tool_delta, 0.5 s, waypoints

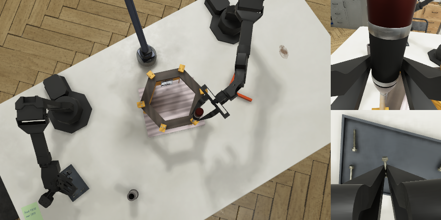R -445 1378 -76, 0 100 0, 83 0 -56, 2. L 123 1088 181, -76 27 -58, -61 1 80, 30. Camera 1414, 0 98 19, 100 0 0

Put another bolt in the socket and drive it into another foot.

R500501490500500499498 L500500500500500500495
